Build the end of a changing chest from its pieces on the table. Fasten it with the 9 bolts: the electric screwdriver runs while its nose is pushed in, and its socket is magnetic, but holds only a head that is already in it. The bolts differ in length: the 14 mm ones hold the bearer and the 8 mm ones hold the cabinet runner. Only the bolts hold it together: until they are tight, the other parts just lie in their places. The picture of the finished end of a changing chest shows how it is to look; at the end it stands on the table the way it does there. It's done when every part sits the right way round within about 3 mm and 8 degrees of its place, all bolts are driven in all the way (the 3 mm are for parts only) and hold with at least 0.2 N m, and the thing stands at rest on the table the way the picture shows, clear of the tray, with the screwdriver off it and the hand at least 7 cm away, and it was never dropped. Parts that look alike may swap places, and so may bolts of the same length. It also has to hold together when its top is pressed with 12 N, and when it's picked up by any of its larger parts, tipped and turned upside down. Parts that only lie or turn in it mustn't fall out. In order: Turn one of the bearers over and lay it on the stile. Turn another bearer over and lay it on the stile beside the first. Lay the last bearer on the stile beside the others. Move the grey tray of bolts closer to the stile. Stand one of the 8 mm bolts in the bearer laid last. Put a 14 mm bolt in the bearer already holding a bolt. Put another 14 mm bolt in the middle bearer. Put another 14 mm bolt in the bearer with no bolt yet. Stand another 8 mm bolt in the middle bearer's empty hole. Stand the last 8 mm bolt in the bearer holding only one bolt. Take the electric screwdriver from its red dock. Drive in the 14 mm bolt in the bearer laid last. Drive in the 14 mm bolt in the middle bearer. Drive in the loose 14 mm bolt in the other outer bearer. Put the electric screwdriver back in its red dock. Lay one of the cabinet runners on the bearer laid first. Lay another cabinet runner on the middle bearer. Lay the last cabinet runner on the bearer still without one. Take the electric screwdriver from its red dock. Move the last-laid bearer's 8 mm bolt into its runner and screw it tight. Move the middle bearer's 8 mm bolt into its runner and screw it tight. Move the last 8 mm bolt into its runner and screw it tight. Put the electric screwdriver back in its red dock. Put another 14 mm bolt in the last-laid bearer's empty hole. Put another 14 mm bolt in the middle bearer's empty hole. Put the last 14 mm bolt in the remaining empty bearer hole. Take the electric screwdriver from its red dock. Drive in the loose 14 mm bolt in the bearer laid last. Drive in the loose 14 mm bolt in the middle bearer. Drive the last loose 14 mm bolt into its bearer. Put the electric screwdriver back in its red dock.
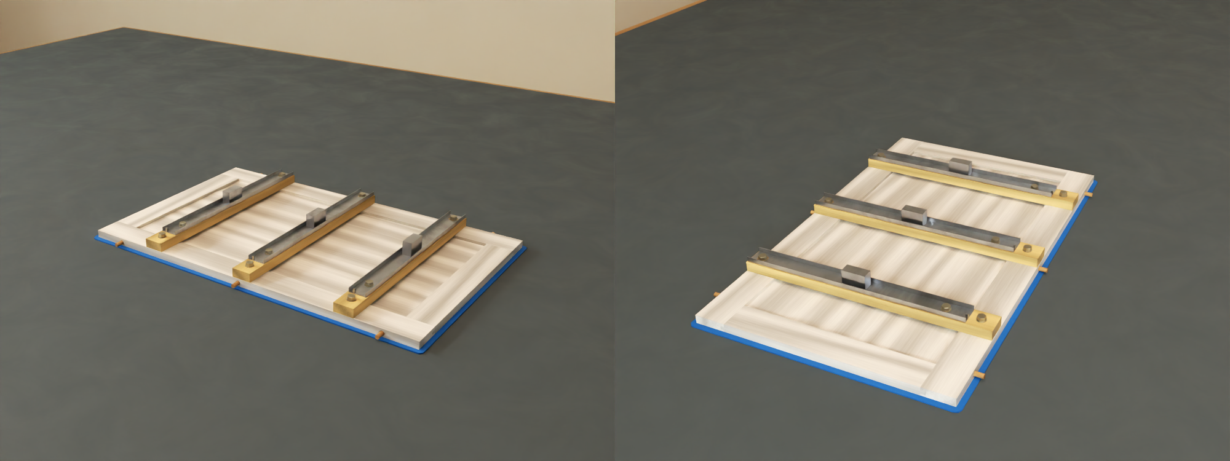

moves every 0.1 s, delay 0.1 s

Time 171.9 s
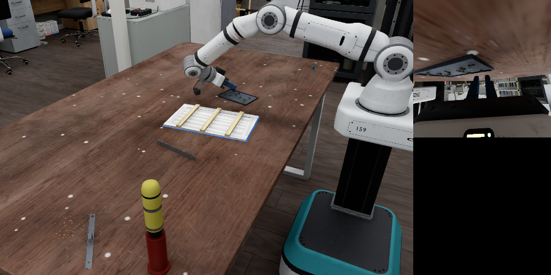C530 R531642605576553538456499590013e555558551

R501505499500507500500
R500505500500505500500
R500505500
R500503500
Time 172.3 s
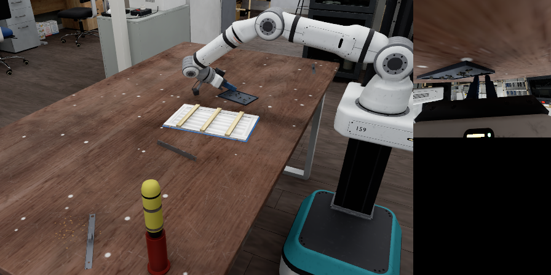C530 R531644605579553531464499593013e555564553

R500501500
R500501500500500500496
hold
R500500500500500500496
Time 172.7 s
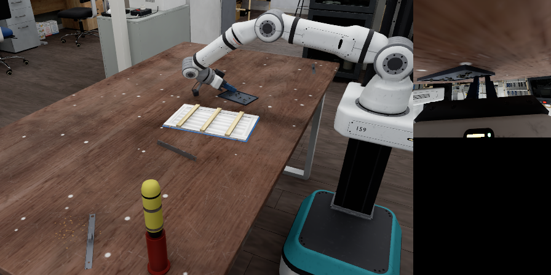C530 R531645605579553530465499594013e555565553

R500499500500500500504
R500499500500500500504
hold
R500500500500500500504
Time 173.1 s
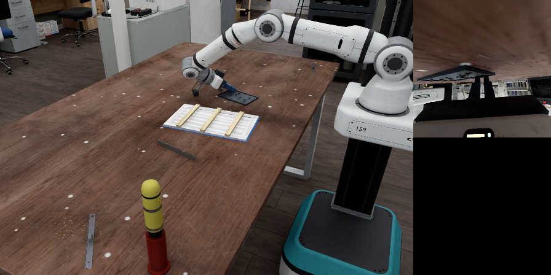C530 R531645605579553530465499594007e555565553

hold
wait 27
R499496499500499501500
R498490497500499503500
R491485491500500510500
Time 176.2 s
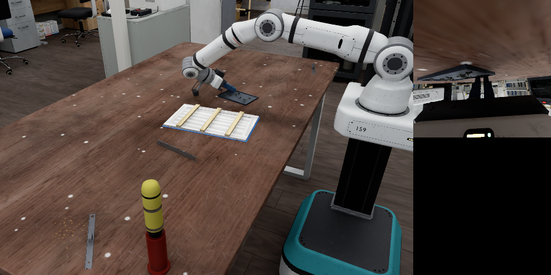C530 R530644605579554531464499593006e555564553

R483484483500501518500
R477486476500502525500
R476489472500504529500
R474492471499507530500
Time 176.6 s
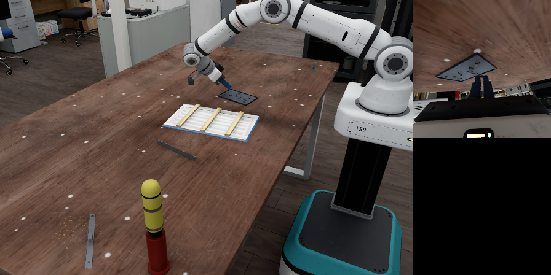C530 R523638597562572530468489594006e558548549

R472493470499509530500
R471495469498511530500
R472497470497512529500
R473499471496514528500
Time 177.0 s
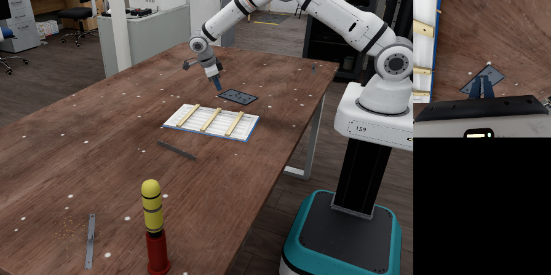C530 R512636585531593523487480597006e564530543

R472500471496515527500
R472501470496516526500
R472503470495517525500
R475506473495516523500
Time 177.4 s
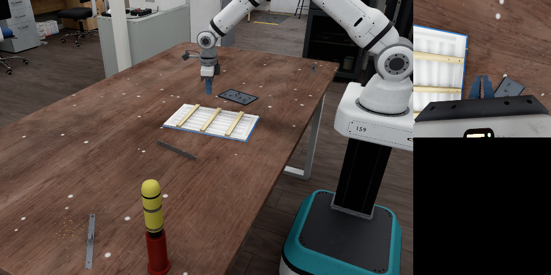C530 R501636573498599515516486598006e569520539

R479509476495514519500
R485510481496510514500
R490511488497507508500
R495508493498504504500
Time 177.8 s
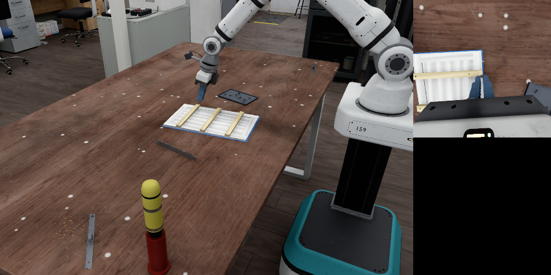C530 R493639564477597511535498594006e570518536

hold
hold
hold
hold
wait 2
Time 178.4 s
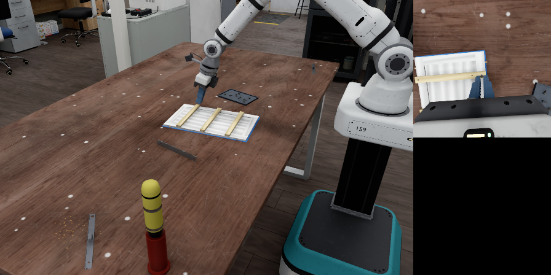C530 R492640563475596510537500593006e569518536

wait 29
R500501500
R499503500
R498504499
R499505499
R500504499
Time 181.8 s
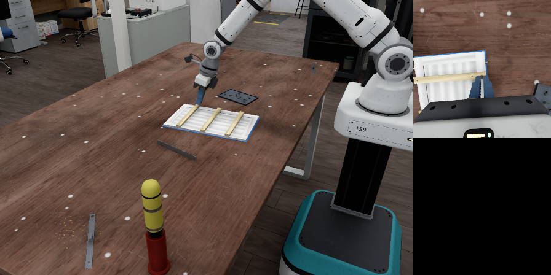C530 R492642563475596510537500593006e569519536

R500503500
hold
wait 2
R501501500
R501502500
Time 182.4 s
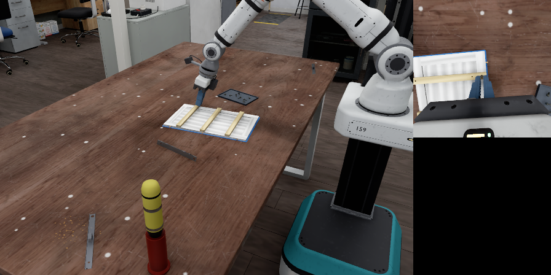C530 R492643563475596510537500593006e568520536

R500503500
hold
R500500500
hold
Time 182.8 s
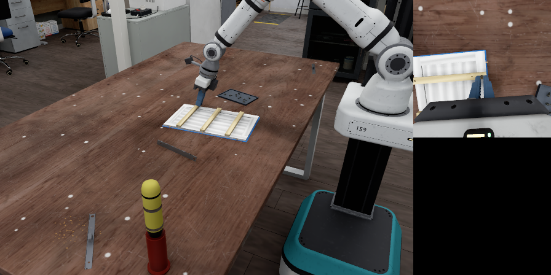C530 R492643563475596510537500593006e568520536

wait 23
R500499500
R499498500
hold
hold
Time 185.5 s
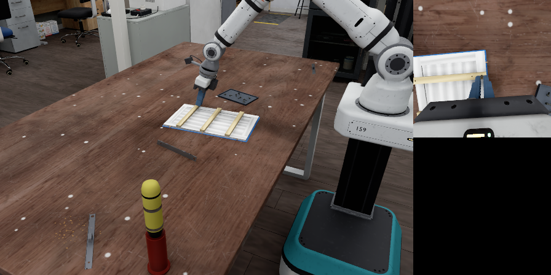C530 R492643563475596510537500593006e568520536

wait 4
R500501500
hold
R500502500
hold
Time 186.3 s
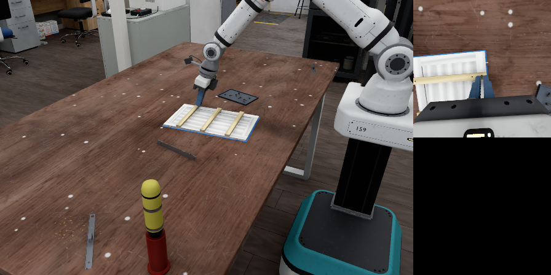C530 R491643563475596510537500593006e568520536

R501502500
hold
R501503500
hold
R500500500500500500500
hold
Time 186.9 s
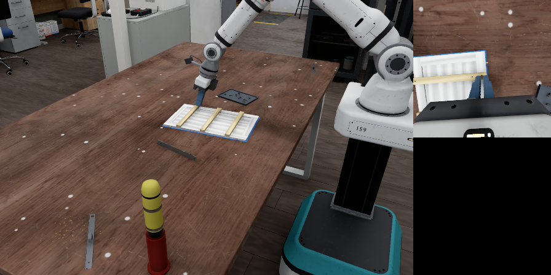C530 R492643563474596510537500593006e568520536

hold
hold
hold
hold
hold
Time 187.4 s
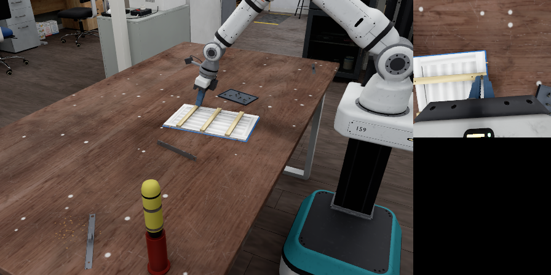C530 R492643563474596510537500593006e568520536

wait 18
R501499500500500499500
R501498500
hold
hold
R499500499
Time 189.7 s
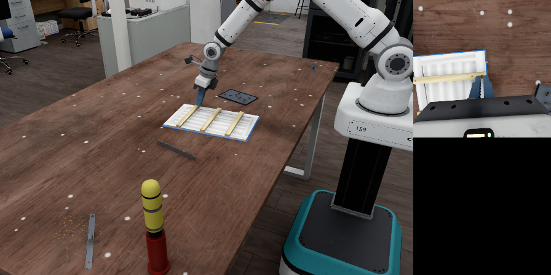C530 R492642563475596510537500593006e568520536

hold
hold
hold
R500501500
R500502500
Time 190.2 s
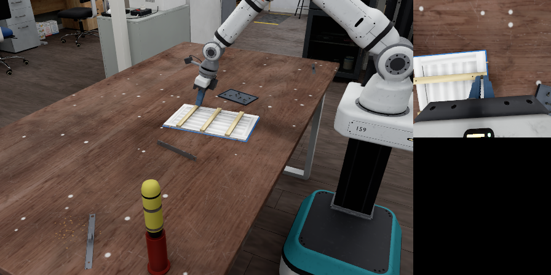C530 R492642562475596510537500593006e568520536

R500502500
R500502500
R501503500
R500500500
hold
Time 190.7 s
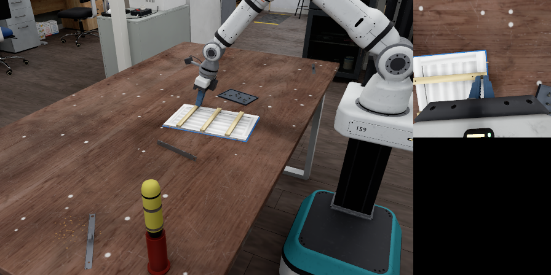C530 R492643562475596510537500593006e568520536

hold
hold
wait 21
R500499500
R501497500
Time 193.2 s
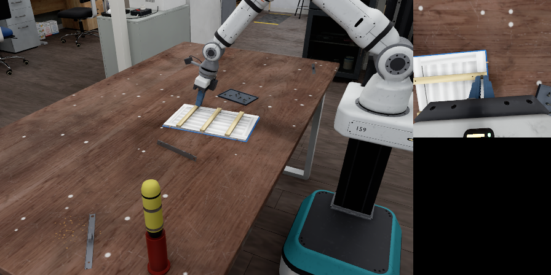C530 R492643562475596510537500593006e568520536

R501495500
R501495500
R500496500
hold
